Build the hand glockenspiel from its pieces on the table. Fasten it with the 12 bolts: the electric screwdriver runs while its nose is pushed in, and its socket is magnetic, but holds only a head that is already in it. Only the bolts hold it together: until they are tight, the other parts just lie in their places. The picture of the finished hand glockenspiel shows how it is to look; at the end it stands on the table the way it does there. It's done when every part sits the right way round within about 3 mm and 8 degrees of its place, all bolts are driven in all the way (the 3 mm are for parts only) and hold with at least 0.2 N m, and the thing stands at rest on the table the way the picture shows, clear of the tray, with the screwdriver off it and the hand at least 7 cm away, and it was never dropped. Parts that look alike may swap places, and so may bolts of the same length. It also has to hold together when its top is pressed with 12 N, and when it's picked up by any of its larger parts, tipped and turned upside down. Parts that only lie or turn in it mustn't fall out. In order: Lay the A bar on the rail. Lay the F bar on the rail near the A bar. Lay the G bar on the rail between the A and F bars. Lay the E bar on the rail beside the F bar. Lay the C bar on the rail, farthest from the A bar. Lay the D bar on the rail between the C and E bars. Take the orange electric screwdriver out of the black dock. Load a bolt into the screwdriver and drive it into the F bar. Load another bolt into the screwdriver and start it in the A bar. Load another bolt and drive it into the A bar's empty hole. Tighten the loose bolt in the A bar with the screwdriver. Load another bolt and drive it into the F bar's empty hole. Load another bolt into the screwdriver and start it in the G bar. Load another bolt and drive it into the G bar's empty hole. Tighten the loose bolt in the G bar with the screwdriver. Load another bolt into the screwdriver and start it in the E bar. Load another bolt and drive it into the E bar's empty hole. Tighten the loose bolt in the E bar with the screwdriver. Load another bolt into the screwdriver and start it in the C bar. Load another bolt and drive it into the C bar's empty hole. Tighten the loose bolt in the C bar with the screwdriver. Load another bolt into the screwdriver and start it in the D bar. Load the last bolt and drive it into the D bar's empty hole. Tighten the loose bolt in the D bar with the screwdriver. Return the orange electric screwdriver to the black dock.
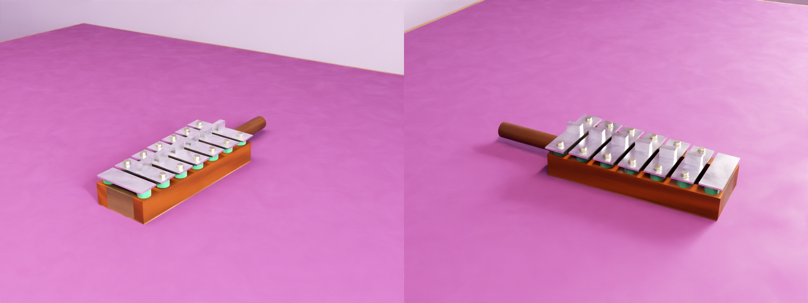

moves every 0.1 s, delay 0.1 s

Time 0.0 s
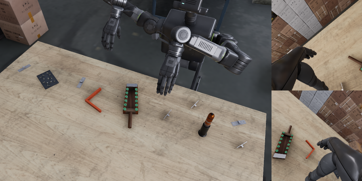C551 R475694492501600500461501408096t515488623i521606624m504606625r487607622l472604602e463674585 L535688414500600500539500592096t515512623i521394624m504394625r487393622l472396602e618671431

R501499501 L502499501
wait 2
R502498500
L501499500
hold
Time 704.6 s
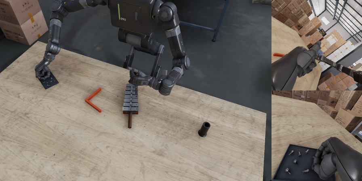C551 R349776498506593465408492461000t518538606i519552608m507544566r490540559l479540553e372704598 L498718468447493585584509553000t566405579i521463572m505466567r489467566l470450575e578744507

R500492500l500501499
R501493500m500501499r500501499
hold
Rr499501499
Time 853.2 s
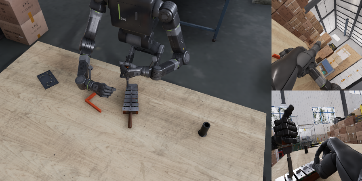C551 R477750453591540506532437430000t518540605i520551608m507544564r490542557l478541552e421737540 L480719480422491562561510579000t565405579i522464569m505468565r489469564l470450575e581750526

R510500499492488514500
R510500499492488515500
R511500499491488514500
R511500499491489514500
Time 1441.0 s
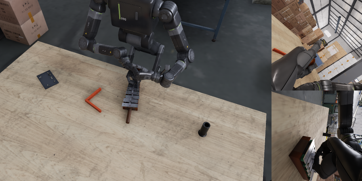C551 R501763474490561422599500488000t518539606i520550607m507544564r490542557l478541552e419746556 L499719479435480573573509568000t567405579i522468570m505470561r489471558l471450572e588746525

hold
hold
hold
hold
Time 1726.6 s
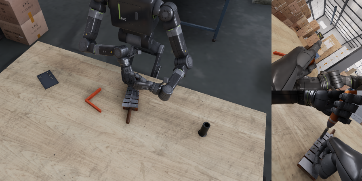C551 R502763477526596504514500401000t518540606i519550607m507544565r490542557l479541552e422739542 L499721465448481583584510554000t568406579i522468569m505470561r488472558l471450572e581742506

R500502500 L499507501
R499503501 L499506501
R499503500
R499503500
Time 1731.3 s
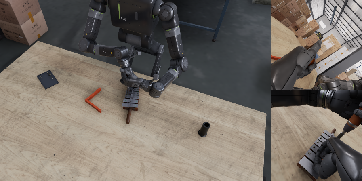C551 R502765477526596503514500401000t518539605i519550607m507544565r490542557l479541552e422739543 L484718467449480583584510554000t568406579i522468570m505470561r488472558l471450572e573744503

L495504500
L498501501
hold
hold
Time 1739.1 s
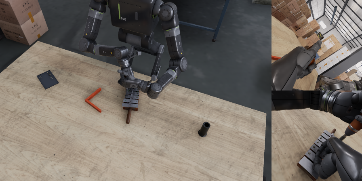C551 R502765477526596503514500401000t518539605i519550607m507544565r490542557l479541552e422739543 L483720467448481583584510554000t568406579i522468570m505470561r488472558l471450572e572744503

L500503501
L500503501
L500503501
L500504501
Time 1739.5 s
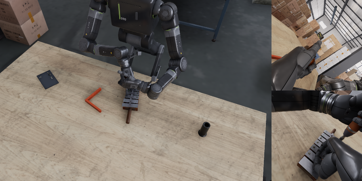C551 R502765477526596503514500401000t518539605i519550607m507544565r490542557l479541552e422739543 L484721467448481583584510554000t568406579i522468570m505470561r488472558l471450572e572744503

L499506501
L498506501
L498506501
hold
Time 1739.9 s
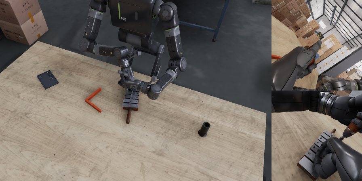C551 R502765477526596503514500401000t518539605i519550607m507544565r490542557l479541552e422739543 L483722467448482584584510554000t568406579i522468570m505470561r488472558l471450572e572744504

L499505500
hold
L499504500
L499504500
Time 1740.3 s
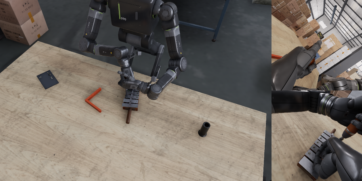C551 R502764477526596503514500401000t518539605i519550607m507544565r490542557l479541552e422739543 L483723468448482584584510554000t568406579i522468570m505470561r488472558l471450572e572745504

hold
L499504500
L499505500
hold
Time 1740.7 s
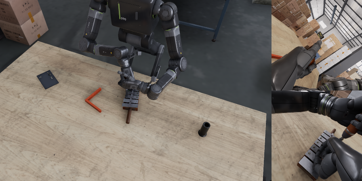C551 R502764477526596503514500401000t518539605i519550607m507544565r490542557l479541552e422739543 L483723468448482584584510554000t568406579i522468570m505470561r488472558l471450572e571745504

L499505499
hold
hold
hold
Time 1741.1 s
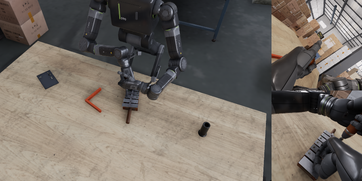C551 R502764477526596503514500401000t518540605i519550607m507544565r490542557l479541552e422739543 L483723467448482584584510554000t568406579i522468570m505470561r489472558l471450572e571745504

L499504499
hold
hold
hold
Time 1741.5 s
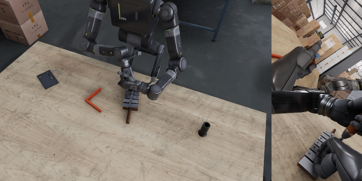C551 R502764477526596503514500401000t518540605i519550607m507544565r490542557l479541552e422739543 L483723467448482584584510554000t568406579i522467570m505470561r489472559l471450572e571745504

hold
hold
hold
hold
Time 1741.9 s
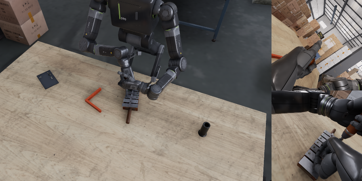C551 R502764477526596503514500401000t518540605i519550607m507544565r490542557l479541552e422739543 L483723467448482584584510554000t569406579i522467570m505471561r489472559l471450572e571745504

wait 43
L499502499
L499500500
L499496500
L500493500
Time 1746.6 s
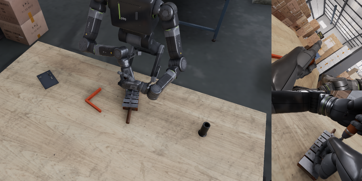C551 R502764477526596503514500401000t518540605i519550607m507544565r490542557l479541552e422739543 L483723467448482584584510554000t569406579i522467570m505471561r489472558l471450572e572744504

L499489499
L499484500
L499486502
L499491502
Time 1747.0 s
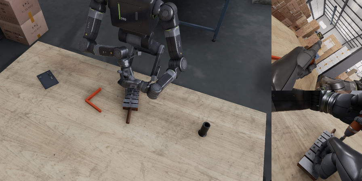C551 R502764477526596503514500401000t518539605i519550607m507544565r490542557l479541552e422739543 L483719467448481583584510554000t569406579i522467570m505471561r488472558l471450572e572744503

L499495500
L499497500
hold
hold
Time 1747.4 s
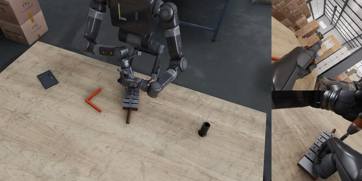C551 R502764477526596503514500401000t518539605i519550607m507544565r490542557l479541552e422739543 L483717467448481583584509554000t569406579i522467570m505471561r488472558l471450572e572744503

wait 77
R498502501
R498499501
R496495502
R491490502500498500500
R482487504499495500500
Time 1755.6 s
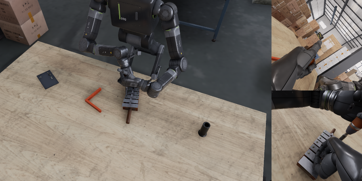C551 R501763477526597504515500401000t517540606i519550607m507544565r490542557l479541552e421739543 L483717467448480583584509554000t569406579i522467570m505471561r488472558l471450572e572744503

R469489507498492501500t500500499i500501500m500500502r500500502l500500502
R458493510498489501500t500496500i499507500m500499507r500499506l501499505
R449495513497487501500t500494501i499510501m500500505r500499505l500499504e449482522
R444495513497486501500
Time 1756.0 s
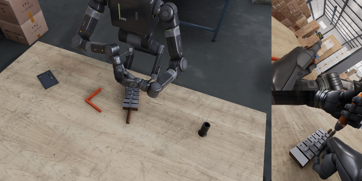C551 R485760480524597504529497404000t517537606i519556607m507543570r490541562l479540556e405734549 L483717467448480583584509554000t569406579i522467570m505471561r488472558l471450572e572744503

R441495512497485501500m499500502r500500502l500500502
R439495510497485501500m499500504
R439497510497485501500r500500502
R443499511498486501500r500500502l500500501
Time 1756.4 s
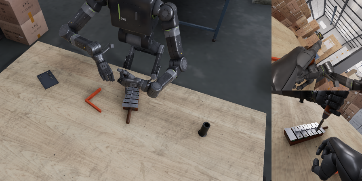C551 R460759485521598505548494413003t517534607i518561608m506543573r490541564l478540558e386723562 L483717467448481583584509554000t569406579i522467570m505471561r488472558l471450572e572744503

R444499511497486502500
R443499511497485502500
R443501512497485501500r500499501l501499501
R443502513497485501500
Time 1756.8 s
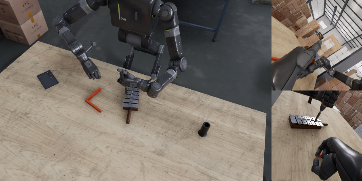C551 R437759489518598504565492424004t517534607i518561608m506544574r490541566l478539559e376713574 L483717467448481583584509554000t569406579i522467570m505471561r488472558l471450572e572744503

R442503514497485502500
R443503514497484502500
R443504513498484502500
R443504513498485501500
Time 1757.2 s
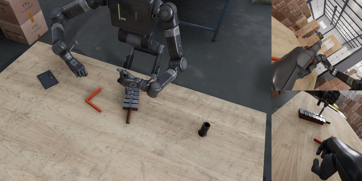C551 R413760495514599504579491440004t517534607i518561608m506544574r490540566l479539560e373708581 L483717467448481583584509554000t569406579i522467570m505471561r488472558l471450572e572744503

R443505513497485502500
R442506514497485502500
R443505514497485502500e498494493
R444503514497485502500
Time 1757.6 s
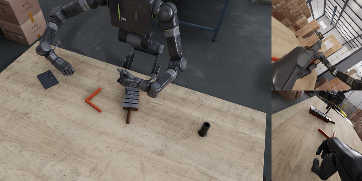C551 R389763500512599502590490458004t517534607i518561608m506544574r490540566l479539560e373707581 L483717467448481583584509554000t569406579i522467570m505471561r488472558l471450572e572744503

R445502513497485502500
R447505511497485502500
R448511509498485503500
R454517508498487503500
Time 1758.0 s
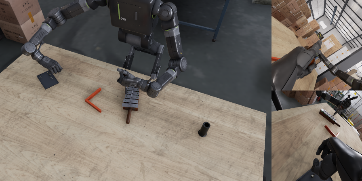C551 R367766505510599500597490477004t517534607i518561608m506544574r490540566l479539560e373706572 L483717467448481583584509554000t569406579i522467570m505471561r488472558l471450572e572744503

R466519506499489502500
R480517504499492502500
R491511502
R497507501
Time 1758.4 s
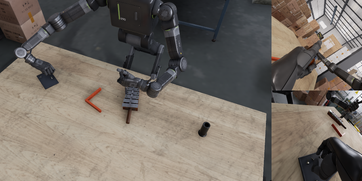C551 R357773507509600499599491488004t517534607i518561608m506544574r490540566l479539560e377706559 L483717467448481583584509554000t569406579i522467570m505471561r488472558l471450572e572744503

hold
hold
hold
hold
hold
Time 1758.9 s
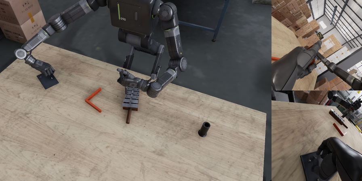C551 R356774507508600499599492489004t517534607i518561608m506544574r490540566l479539560e378706558 L483717467448481583584509554000t569406579i522467570m505471561r488472558l471450572e572744503

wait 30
R501500501
R502501501
R502503501
R501504501
R500505501
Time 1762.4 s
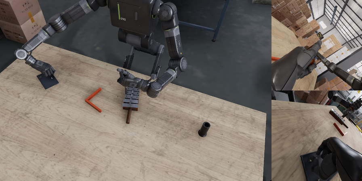C551 R356775507508600499599492488004t517534607i518561608m506544574r490540566l479539560e378707557 L483717467448481583584509554000t569406579i522467570m505471561r488472558l471450572e572744503

R500503501
R501501501
hold
Rt500504500i500495500
R501500500
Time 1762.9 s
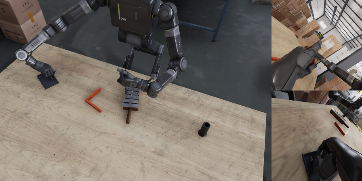C551 R356776507508600499599492489003t517534606i518561608m506544574r490540566l479539560e379707556 L483717467448481583584509554000t569406579i522467570m505471561r488472558l471450572e572744503

Ri500494500
Ri501494499
Rt500501500
Rt500501500
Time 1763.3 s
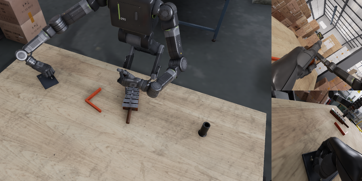C551 R356776507508600499599492489000t518538606i519554608m506544574r490540566l479539560e379707556 L483717467448481583584509554000t569406579i522467570m505471561r488472558l471450572e572744503

Rt500497500i500499500
Rt500500499i500498499m500500499r500500499l500500499
Rt500501499i500497498m500500497r500500497l500500497
Rt500503499i500496498
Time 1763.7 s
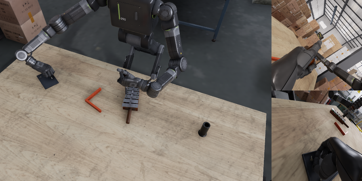C551 R356777507508600499599492489000t518537605i519552607m506543573r490540566l479539559e379707556 L483717467448481583584509554000t569406579i522467570m505471561r488472558l471450572e572744503

R501498501m500500497r500500497l501500497
R501497501m500500497r500500497l501501497
R501495501t501503499i501497499m500500497
R501492501m500500497r500500497l500501498
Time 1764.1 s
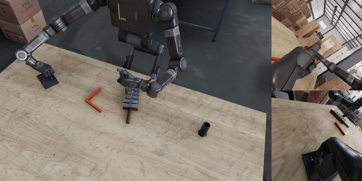C551 R356776507508600499599492488000t517537606i519551607m506544569r490540562l479539555e379707557 L483717467448481583584509554000t569406579i522467570m505471561r488472558l471450572e572744503

R501491501m500500497r500501497l500501498
R501492501t500504499i500496498m500500497
Rm500501498l500501499
R501497500t500504498r500501499l500501499
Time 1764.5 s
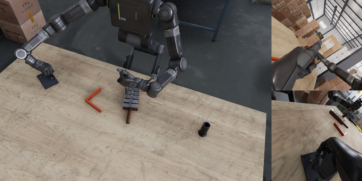C551 R356774507508600499599492488000t518538606i519551608m506544565r490541559l479541553e378706559 L483717467448481583584509554000t569406579i522467570m505471561r488472558l471450572e572744503

hold
Rr500501499
Rr500501499
hold
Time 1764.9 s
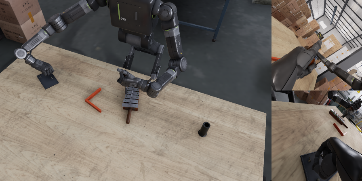C551 R356773507508600499599492488000t518538606i519551608m506545565r490542557l479541552e378706558 L483717467448481583584509554000t569406579i522467570m505471561r488472558l471450572e572744503

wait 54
R501498500
R501497497500503500500
R501495493500507500500
R502494488500512500500
R502493485500516500500
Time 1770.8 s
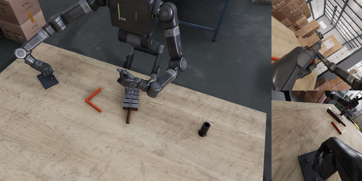C551 R356772504508600499598492480000t518538606i519551608m506545565r490542557l479541552e377706559 L483717467448481583584509554000t569406579i522467570m505471561r488472558l471450572e572744503

R503493482500518500500
R502493481500519500500e496499511
R502495481500520500500
R502496482499518501500
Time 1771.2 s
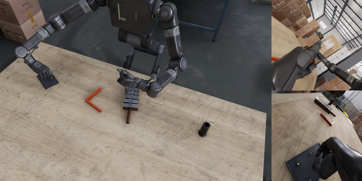C551 R357770496508600497589492455000t518538606i519551608m506545565r490542557l479541552e376706563 L483717467448481583584509554000t569406579i522467570m505471561r488472558l471450572e572744503

R502499485499515501500
R502503490499511500500
R502508496
R502511500500502500500
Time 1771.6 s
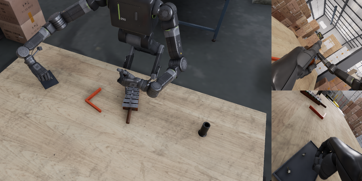C551 R357772492507600495580492441000t518538606i519551608m506545565r490542557l479541552e376708565 L483717467448481583584509554000t569406579i522467570m505471561r488472558l471450572e572744503

R501511501
R501509501
R501505500
R501502500t500502499i501497499
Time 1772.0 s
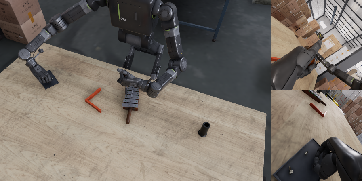C551 R357776492507600496580492441000t518538606i519551608m506545565r490542557l479541552e377710563 L483717467448481583584509554000t569406579i522467570m505471561r488472558l471450572e572744503

R501500500t500501500i500499500
Rt500499500i500501500
Rt500498500i499502500
Rt500497500i499503500
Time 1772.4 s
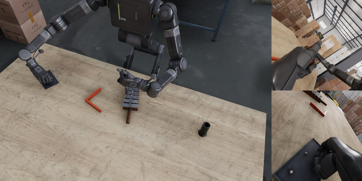C551 R357776491507600496580492441000t518537606i519553608m506545565r490542557l479541552e377710563 L483717467448481583584509554000t569406579i522467570m505471561r488472558l471450572e572744503

Rt500497500i499503500
Rt500493501i499510500m500500502r500500502l500499502
Rt500492501i499511500m500499505r500499504l500500503
Rt500492501i499506500m500500504r500499503l500499504
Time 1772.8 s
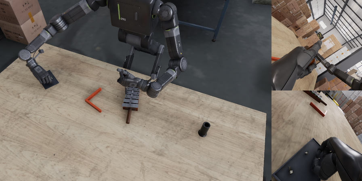C551 R358776491507600496580492441006t518531606i518561608m506544567r490542559l478541554e377710563 L483717467448481583584509554000t569406579i522467570m505471561r488472558l471450572e572744503

Rm500500506
Rm500500505r500500502
R501497501i500499500m500499504l500500502
R501493501t500499500m500500502r500500502
